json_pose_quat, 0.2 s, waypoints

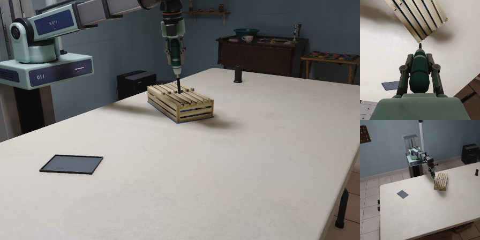R 729 87 238, 1 12 -99, 90 43 7, 30. Base. Camera 1405 -873 449, -53 77 -35, 82 57 -1
{"arm": {"position": [0.729, 0.087, 0.238], "rotation": [0.026, -0.533, -0.844, -0.055], "gripper": 0.030}, "base": [0.000, 0.000, 0.000]}

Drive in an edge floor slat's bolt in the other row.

{"arm": {"position": [0.730, 0.088, 0.237], "rotation": [0.026, -0.533, -0.844, -0.056], "gripper": 0.000}}
